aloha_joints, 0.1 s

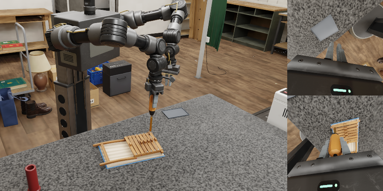R joints 107 11 -117 94 -67 16 -59, 533 -114 213, -2 -3 -100, 78 -62 0, 31. L joints 111 25 -125 116 -59 7 -83, 470 201 192, 0 0 -100, -99 -17 0, 12. Torso joints 758. Base. Camera 1051 -1158 829, -43 79 -44, 86 50 5
[1.935, 0.435, -2.182, 2.024, -1.027, 0.114, -1.453, 0.10, 1.870, 0.192, -2.042, 1.646, -1.163, 0.277, -1.036, 0.29, 0.758, 0.000, 0.000, 0.000]

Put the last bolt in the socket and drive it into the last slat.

[1.936, 0.436, -2.182, 2.025, -1.027, 0.113, -1.452, 0.10, 1.867, 0.190, -2.035, 1.665, -1.165, 0.269, -1.015, 0.00, 0.758, 0.000, 0.000, 0.000]
